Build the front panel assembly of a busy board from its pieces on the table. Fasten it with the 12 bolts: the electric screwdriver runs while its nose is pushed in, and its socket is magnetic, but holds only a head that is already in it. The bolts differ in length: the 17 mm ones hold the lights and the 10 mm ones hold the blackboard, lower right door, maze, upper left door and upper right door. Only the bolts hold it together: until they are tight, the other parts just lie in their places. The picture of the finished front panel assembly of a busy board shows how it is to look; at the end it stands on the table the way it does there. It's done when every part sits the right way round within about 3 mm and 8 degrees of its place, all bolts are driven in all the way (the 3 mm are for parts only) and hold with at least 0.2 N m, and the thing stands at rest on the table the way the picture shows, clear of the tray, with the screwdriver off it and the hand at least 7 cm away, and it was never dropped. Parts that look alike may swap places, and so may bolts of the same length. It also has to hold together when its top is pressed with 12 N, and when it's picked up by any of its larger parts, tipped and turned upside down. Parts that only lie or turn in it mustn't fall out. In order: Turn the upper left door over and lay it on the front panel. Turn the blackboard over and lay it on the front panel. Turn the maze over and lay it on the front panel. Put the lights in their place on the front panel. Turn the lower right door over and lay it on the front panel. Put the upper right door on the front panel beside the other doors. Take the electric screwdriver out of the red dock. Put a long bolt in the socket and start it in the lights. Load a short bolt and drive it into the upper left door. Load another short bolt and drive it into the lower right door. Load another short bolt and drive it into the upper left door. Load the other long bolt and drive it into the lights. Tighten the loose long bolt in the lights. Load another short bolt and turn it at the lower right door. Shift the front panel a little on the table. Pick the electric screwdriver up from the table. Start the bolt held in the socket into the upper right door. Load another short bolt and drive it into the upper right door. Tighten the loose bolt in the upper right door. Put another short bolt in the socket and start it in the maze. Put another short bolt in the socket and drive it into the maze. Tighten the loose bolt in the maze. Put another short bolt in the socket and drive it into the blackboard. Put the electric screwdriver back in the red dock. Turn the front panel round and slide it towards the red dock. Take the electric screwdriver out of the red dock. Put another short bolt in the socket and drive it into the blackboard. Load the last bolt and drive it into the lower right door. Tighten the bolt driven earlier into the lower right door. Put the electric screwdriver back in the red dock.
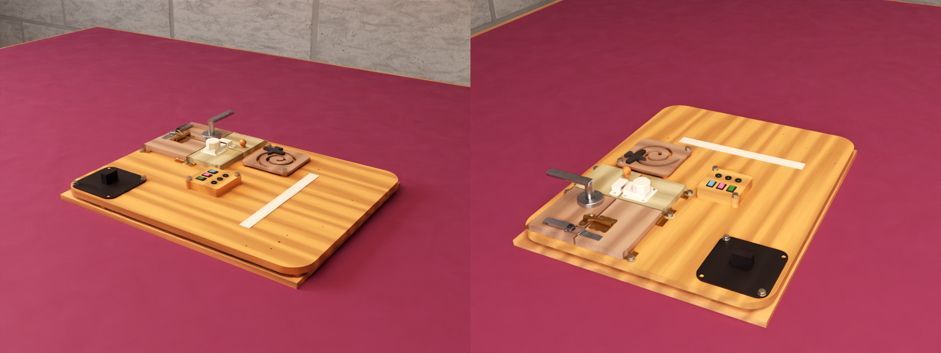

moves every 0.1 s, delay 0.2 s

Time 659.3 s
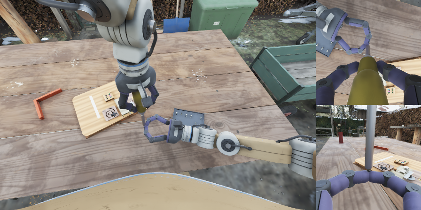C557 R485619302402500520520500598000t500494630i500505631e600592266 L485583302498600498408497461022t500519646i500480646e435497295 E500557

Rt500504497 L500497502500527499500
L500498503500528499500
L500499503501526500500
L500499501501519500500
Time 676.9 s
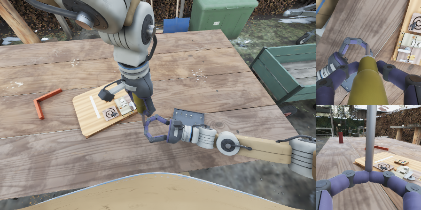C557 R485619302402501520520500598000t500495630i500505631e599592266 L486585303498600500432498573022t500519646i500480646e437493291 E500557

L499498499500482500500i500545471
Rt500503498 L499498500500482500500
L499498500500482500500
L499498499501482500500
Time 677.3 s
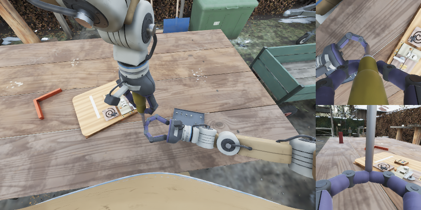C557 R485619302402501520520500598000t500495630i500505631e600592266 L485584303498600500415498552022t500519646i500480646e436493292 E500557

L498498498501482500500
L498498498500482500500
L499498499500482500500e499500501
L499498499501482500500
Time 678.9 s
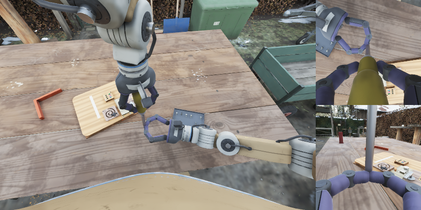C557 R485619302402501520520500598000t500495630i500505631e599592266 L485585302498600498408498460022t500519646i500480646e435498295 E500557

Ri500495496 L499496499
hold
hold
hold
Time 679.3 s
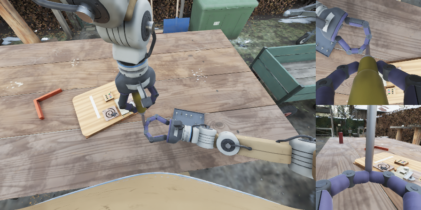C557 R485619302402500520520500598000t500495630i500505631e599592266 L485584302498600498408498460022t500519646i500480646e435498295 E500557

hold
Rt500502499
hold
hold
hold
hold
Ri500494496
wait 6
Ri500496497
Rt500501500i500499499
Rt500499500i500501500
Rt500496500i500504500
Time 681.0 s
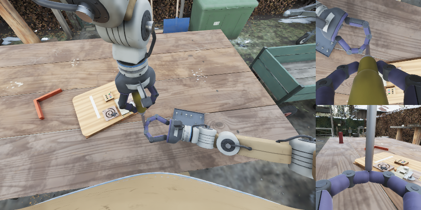C557 R485619302402501520520500598000t500495630i500505631e600592266 L485584302498600498408498460022t500519646i500480646e435498295 E500557

Rt500494500i500506500
R500498499t500491500i500508500
R502498499t500494500 L499496499
R508499498501499498500i500503500 L497494500500501500500
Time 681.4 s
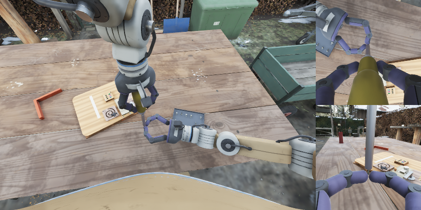C557 R485620302402501520520500598001t500491630i500509631e600592266 L485584302498600498408498460022t500519646i500480646e435498295 E500557

R515499497504498496500 L494494502500503500500
R522500499509495491500 L486497509501508500500
R526502502513492486500 L477502515501514500500e482498500
R526503504518488481500 L468507521500519500500
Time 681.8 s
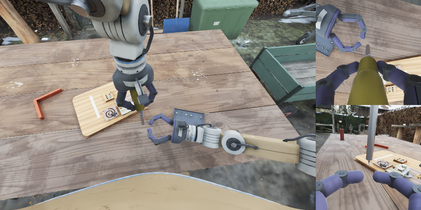C557 R488620302402503519519497598012t500485630i500514631e603590265 L484583303498600498407498462022t500519646i500480646e434497295 E500557

R526504506522485478500 L461511526500523500500
R525504507523484477500 L460513527500524500500
R525504508523482476500 L462514526501524500500
R525504507523480476500e501461527 L469516521501520501500
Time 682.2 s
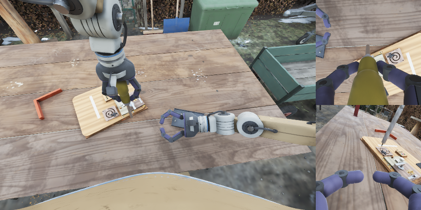C557 R502623304404529506495466594012t500485630i500514631e612577272 L470587314498600499400498492022t500519646i500480646e424498295 E500557

R525505507522479477500 L479518514501514501500
R524504507521478477500 L489520506500507500500e499510505
R524504507520477477500 L495520502500503500500
R524504507519476477500 L499515499
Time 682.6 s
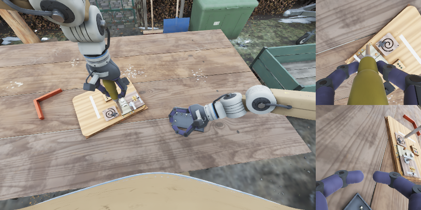C557 R512625306417555496461447576012t500485630i500514631e614562282 L459594322498600499401498517022t500519646i500480646e417502297 E500557

R524505506518475478500 L500509498
R523505506516475478500
R524505506516473477500e472471522
R524505506515472477500 L499498499
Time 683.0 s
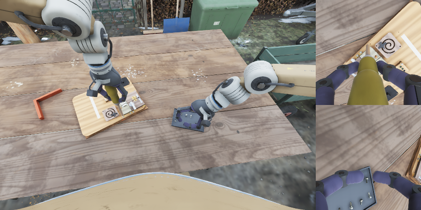C557 R525629310445583491421451535012t500485630i500514631e609550290 L458602322498600499402498519022t500519646i500480646e417505298 E500557

R523506506513473478500
R521508505511475480500
R518510504509478482500
R512512503506485487500
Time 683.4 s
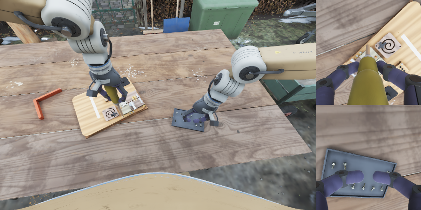C557 R534631312472596493404472497012t500485630i500514631e599539298 L458601322498600499402498519022t500519646i500480646e417505298 E500557

R508513502504491492500
R504511500502496496500
R501508499
hold
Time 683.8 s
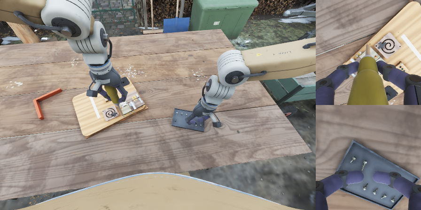C557 R541637314492600498404492472012t500485630i500514631e590538301 L458601322498600499402498519022t500519646i500480646e417505298 E500557

hold
hold
hold
hold
hold
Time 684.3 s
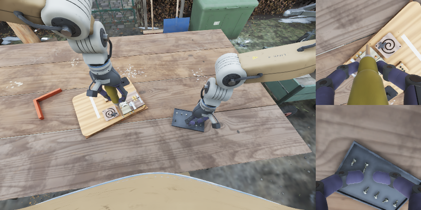C557 R541639314494600499405494471012t500485630i500514631e589539301 L458601322498600499402498519022t500519646i500480646e417505298 E500557

hold
hold
hold
hold
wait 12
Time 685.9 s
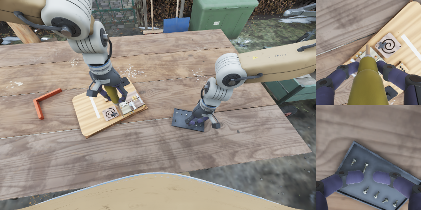C557 R541639314494600499405494471012t500485630i500514631e589539301 L458601322498600499402498519022t500519646i500480646e417505298 E500557

hold
hold
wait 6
L500498499
L500499500
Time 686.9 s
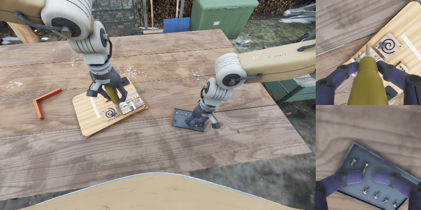C557 R541639314494600499405494471012t500485630i500514631e589539301 L458601322498600499402498519022t500519646i500480646e417505298 E500557

L500500500
L500501500
L500501500
L500501500
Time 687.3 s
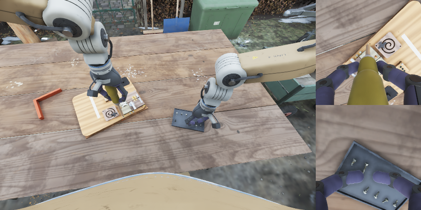C557 R541639314494600499405494471012t500485630i500514631e589539301 L458602323498600499402498519022t500519646i500480646e417506299 E500557

hold
L500499499
hold
hold
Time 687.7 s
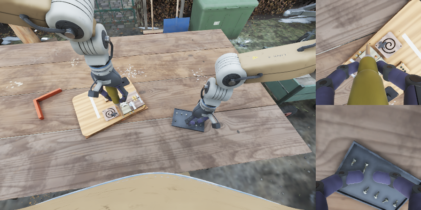C557 R541639314494600499405494471012t500485630i500514631e589539301 L458603323498600499402498519022t500519646i500480646e418506299 E500557

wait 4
L500499498
hold
L500499499
L500499499
L501499498
L501499498t500470485
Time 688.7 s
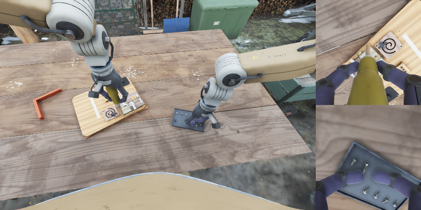C557 R541639314494600499405494471012t500485630i500514631e589539301 L458604323498600499402498519022t500519646i500480646e418507299 E500557

hold
L500499500
L500499500
L499499499
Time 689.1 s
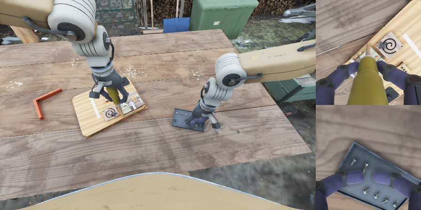C557 R541639314494600499405494471012t500485630i500514631e589539301 L458604323497600500402498519022t500519646i500480646e418507299 E500557

L498499499
hold
L499499498
hold
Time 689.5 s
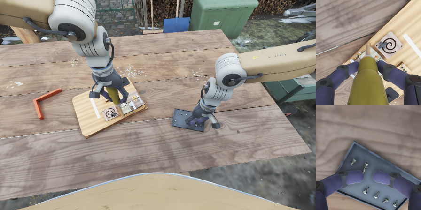C557 R541639314494600499405494471012t500485630i500514631e589539301 L458604323498600499402498519022t500519646i500480646e418507299 E500557

L500499497
L501499498
hold
L501499499
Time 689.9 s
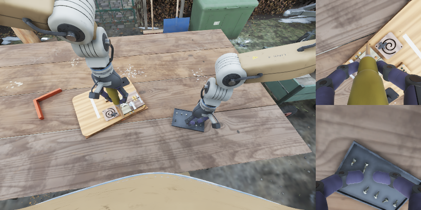C557 R541639314494600499405494471012t500485630i500514631e589539301 L458605323498600499402498519022t500519646i500480646e418508300 E500557

hold
L500499499
hold
L499500499
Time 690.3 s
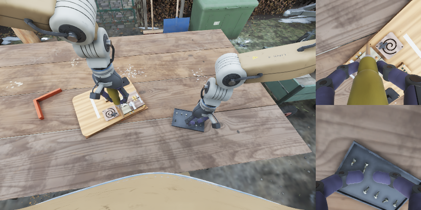C557 R541639314494600499405494471012t500485630i500514631e589539302 L458605323498600500402498519022t500519646i500480646e418508300 E500557

hold
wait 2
Le484546512
hold
L496499499500499500500
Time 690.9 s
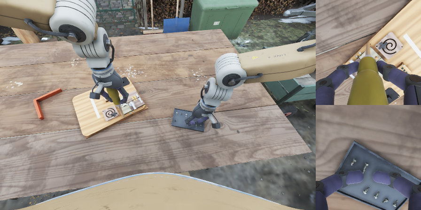C557 R541639314494600499405494471012t500485630i500514631e589539302 L458605323497600500402497520022t500519646i500480646e418508300 E500557

hold
hold
hold
hold
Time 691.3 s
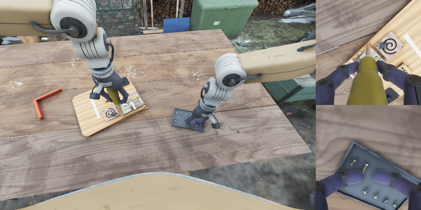C557 R541639314494600499405494471012t500485630i500514631e589539302 L458605323498600500402498519022t500519646i500480646e413519303 E500557

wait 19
L500500499
L500502499
L500505498
L499507498
L499507498
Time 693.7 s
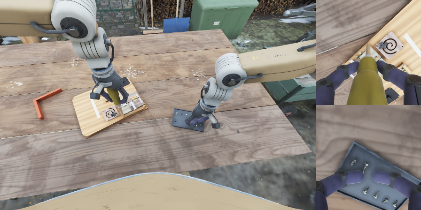C557 R541639314494600499405494471012t500485630i500514631e589539302 L458606323498600500402498519022t500519646i500480646e414519303 E500557

L499508498
L499509498i500544472
L498510498t500469484i500543474
hold
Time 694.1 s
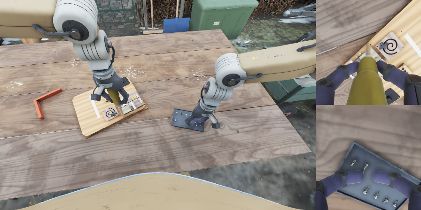C557 R541639315494600499405494471012t500485630i500514631e588539302 L458607324498600500402498519022t500519646i500481646e413520303 E500557

L498511498
hold
hold
hold
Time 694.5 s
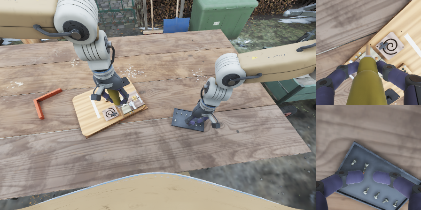C557 R541639315494600499405494471012t500485630i500514631e588540302 L458607324498600500402498519022t500518645i500480646e413520304 E500557

L498511498
hold
hold
hold
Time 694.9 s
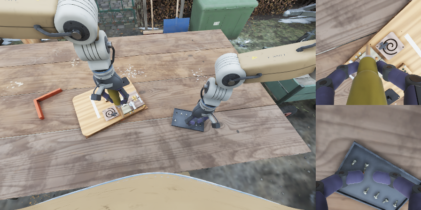C557 R541639315494600499405494471012t500485630i500514631e588540302 L458607324498600500402498519022t500518645i500480646e413521304 E500557

L498511497
hold
hold
L498511498
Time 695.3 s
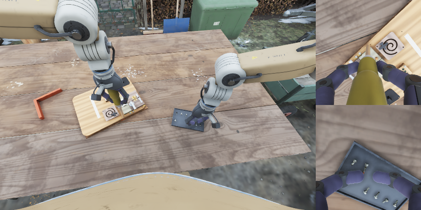C557 R541639315494600499405494471012t500485630i500514631e588540302 L458607324498600500402498519022t500518645i500480646e413521304 E500557

hold
R499499499
L499511498
hold
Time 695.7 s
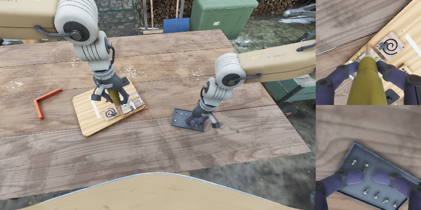C557 R541639315494600499405494471012t500485630i500514631e588540302 L458607324498600500402498519022t500518645i500480646e413521304 E500557

L498512497
hold
hold
L498511498
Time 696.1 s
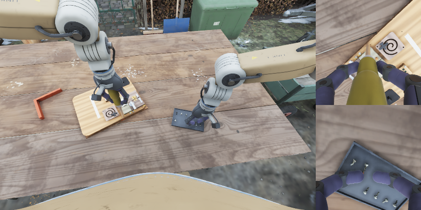C557 R541639315494600499405494471012t500485630i500514631e588540302 L458608324498600500402498519022t500518645i500480646e413521304 E500557

hold
hold
L499511497
hold
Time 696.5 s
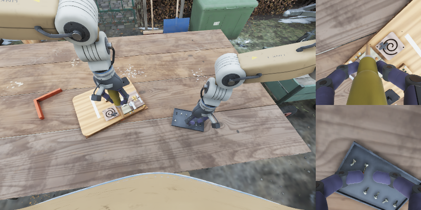C557 R541639315494600499405494471012t500485630i500514631e588540302 L458608324498600500402498519022t500518645i500480646e413521304 E500557

hold
L498511498
hold
hold
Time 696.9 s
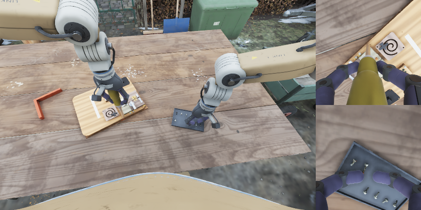C557 R541639315494600499405494471012t500485630i500514631e588540302 L458608324498600500402498518022t500518645i500480646e413521304 E500557

Le498531504
hold
hold
hold
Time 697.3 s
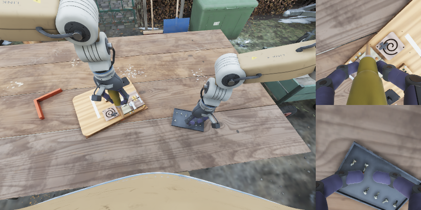C557 R541640315494600499405494471012t500485630i500514631e588540302 L458609324498600500402498519022t500519645i500480646e413526305 E500557

hold
hold
hold
hold
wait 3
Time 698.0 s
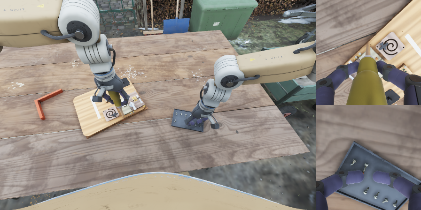C557 R541641315494600499405494471012t500485630i500514631e588541302 L458609324498600500402498519022t500518645i500480646e412529305 E500557

hold
hold
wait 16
L499504498e502499500
L500497498e503490499
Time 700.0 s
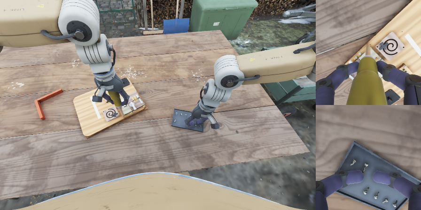C557 R541641315494600499405494471012t500485630i500514631e588541302 L458609324498600500402498519022t500518645i500480646e412529305 E500557

L500495499
Li500544473
hold
hold
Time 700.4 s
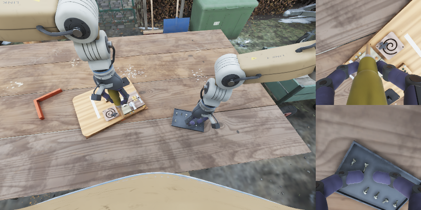C557 R541640314494600498405494471012t500485630i500514631e588540302 L458607323498600500402498519022t500518645i500480646e413524304 E500557

hold
hold
hold
hold
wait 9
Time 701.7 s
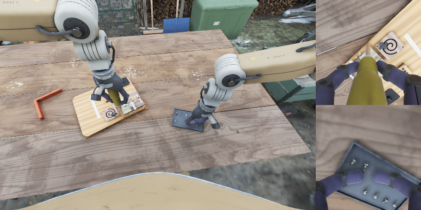C557 R541640314494600499405494471012t500485630i500514631e589540302 L458607323498600500402498519022t500519646i500480646e413524304 E500557

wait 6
R501500499500498500500
R502502498500494500500
R502503497500491500500
R501503497500490500500
R500503498500491500500
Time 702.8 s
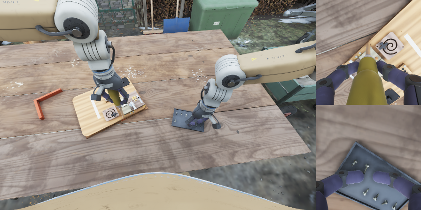C557 R542641314494600498406494465012t500485630i500514631e589540302 L458607323498600500402498519022t500519646i500480646e413524304 E500557

R500503498500495500500
R500502499500498500500
R500502499
R500502499
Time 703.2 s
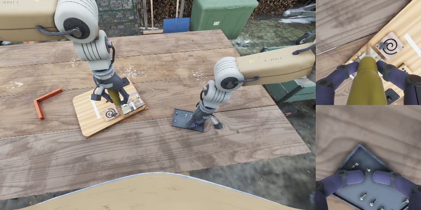C557 R542643313494600497411493456012t500485630i500514631e588541302 L458607323498600500402498519022t500519646i500480646e413524304 E500557

R500501499
R500501499
R500499499 L500498499
Rt500500501
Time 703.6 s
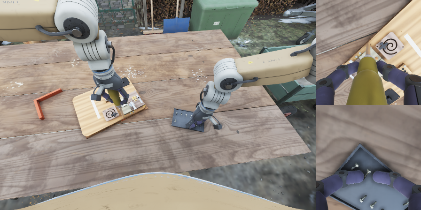C557 R542644314494600497411493455012t500486629i500514631e588542302 L458607323498600500402498519022t500519646i500480646e413524304 E500557

hold
Rt500500501
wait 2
Rt500499501
Rt500500501i500499499
R500500498t500502499i500496498
R500501498i500495498
R500502499t500503499i500495498
hold
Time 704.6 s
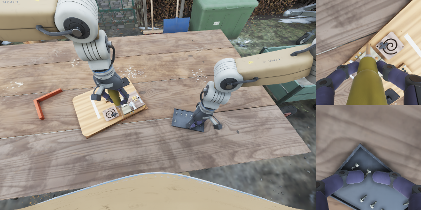C557 R542643314494600497411494455010t500486630i500513630e588542302 L458607323498600500402498519022t500519646i500480646e413524304 E500557

Ri500497499
Rt500501500
hold
R500501499t500502501i500498500
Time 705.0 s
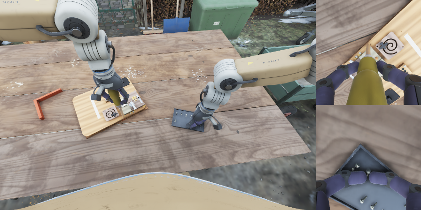C557 R542644314494600497411493455002t500489628i500508628e588542302 L458607323498600500402498519022t500519646i500480646e413524304 E500557

hold
hold
Rt500501501i500498499
hold
